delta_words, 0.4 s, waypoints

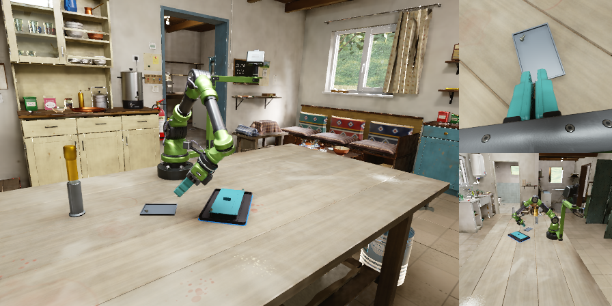R -153 359 850, -66 75 5, 7 0 100, 8. Camera 438, 1 25 97, 100 -3 0

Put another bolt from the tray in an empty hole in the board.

R right 55 up 1 near 16 tipaway 2 ccw 20 tipright 16 close 8
